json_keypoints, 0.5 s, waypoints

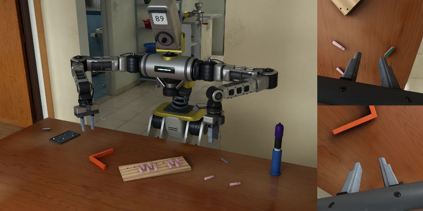R 430 -270 131, -1 0 -100, 87 -50 -1, 36. L 311 341 142, 0 0 -100, -99 15 0, 36. Base. Camera 1757 828 829, -84 -44 -33, -46 89 -2
{"right": {"points": [430.8, -270.5, 251.4, 405.8, -256.4, 131.6, 454.4, -284.5, 131.3]}, "left": {"points": [310.6, 341.7, 262.3, 283.0, 345.5, 142.3, 338.2, 336.8, 142.4]}, "base": [0.0, 0.0, 0.000]}

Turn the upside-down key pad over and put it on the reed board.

{"left": {"points": [227.1, 363.9, 172.4, 202.7, 377.9, 52.4, 251.4, 350.5, 52.3]}}
